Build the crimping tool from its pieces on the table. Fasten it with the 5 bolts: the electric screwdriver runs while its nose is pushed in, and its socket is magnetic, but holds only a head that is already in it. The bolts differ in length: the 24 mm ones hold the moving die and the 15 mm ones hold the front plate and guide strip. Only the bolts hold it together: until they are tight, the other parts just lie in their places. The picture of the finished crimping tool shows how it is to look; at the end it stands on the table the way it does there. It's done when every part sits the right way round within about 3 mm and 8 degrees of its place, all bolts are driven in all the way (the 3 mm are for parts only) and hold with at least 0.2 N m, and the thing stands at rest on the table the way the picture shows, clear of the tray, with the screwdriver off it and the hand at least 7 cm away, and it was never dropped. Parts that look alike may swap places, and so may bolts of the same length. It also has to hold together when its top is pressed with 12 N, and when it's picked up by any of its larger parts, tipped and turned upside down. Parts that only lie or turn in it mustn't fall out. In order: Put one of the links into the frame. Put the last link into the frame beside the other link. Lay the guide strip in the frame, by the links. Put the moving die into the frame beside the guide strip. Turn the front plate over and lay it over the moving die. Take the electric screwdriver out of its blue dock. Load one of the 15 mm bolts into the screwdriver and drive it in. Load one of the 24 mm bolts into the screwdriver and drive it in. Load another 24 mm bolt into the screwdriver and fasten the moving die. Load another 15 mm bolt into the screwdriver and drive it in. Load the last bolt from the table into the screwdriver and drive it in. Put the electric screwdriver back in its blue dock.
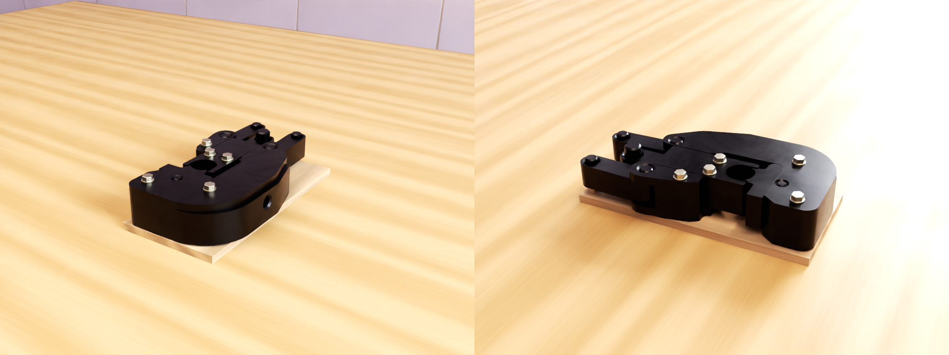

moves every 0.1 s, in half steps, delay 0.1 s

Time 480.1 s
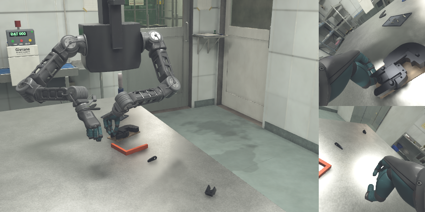C517 R430646593499600500563500422016t517525606i517569607m506543574r490540566e339605661 L440664663496600497575501434011t516466624i524440625m506441625r490457556e516616711

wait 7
Lt501491498i499504499m500505499
Lt500498500i500501500m500501500
Lt500502500i500498500m500498500
Lt500503500i500497500m500497500
hold
Lm500499500
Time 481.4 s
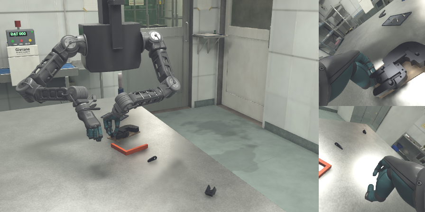C517 R430646593499600500563500422016t517525606i517569607m506543574r490540566e339605661 L440665663496600497575501434016t515469624i523438625m507439626r490457556e516616712

L502496501i500501500
L502484501t501501500i500501500
L501470498
L498456499t502500500e509484489
L497450500i500499500m500497500r500501502
